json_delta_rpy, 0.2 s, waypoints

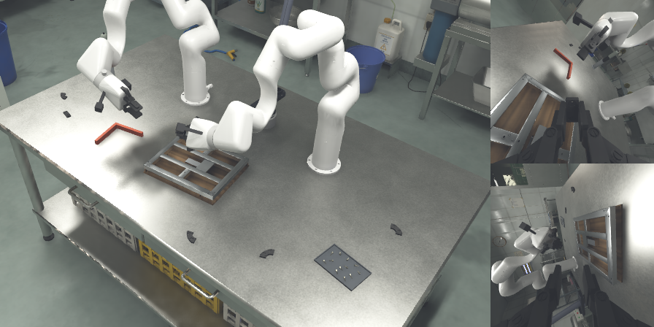R 453 -247 946, 0 95 -33, -12 -32 -94, 31. L 431 -20 943, -1 -93 -37, -68 -26 69, 17. Camera 1370 960 1989, -60 -46 -66, -63 78 3

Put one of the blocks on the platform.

{"right": {"position": {"x": 15.1, "y": -133.9, "z": -23.5}, "rotation": {"roll": -27.1, "pitch": -20.0, "yaw": 20.1}}, "left": {"position": {"x": -9.0, "y": 8.5, "z": -34.5}, "rotation": {"roll": 40.7, "pitch": 13.4, "yaw": 24.6}, "grip": 0.10}}
